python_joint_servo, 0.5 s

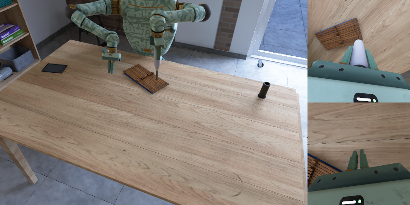R joints 118 43 -126 131 70 -78 -54, 497 -182 55, 50 0 -87, -4 -100 -2, 9. L joints 127 26 -100 82 148 -114 24, 567 133 252, -1 0 -100, 93 36 -1, 36. Torso joints 210. Base. Camera 1688 298 948, -72 -12 -68, -17 99 1
right.servo_j([2.054, 0.747, -2.191, 2.278, 1.214, -1.366, -0.943])
right.gripper.move(0.009)
left.servo_j([2.213, 0.456, -1.741, 1.438, 2.582, -1.993, 0.419])
left.gripper.move(0.036)
torso.move(0.210)
base.move(0.000, 0.000, 0.000)

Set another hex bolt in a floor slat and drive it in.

right.servo_j([2.100, 1.149, -2.169, 2.249, 1.439, -1.368, -1.274])
left.servo_j([2.316, 0.426, -1.834, 1.404, 2.659, -1.955, 0.729])
left.gripper.move(0.026)
torso.move(0.205)
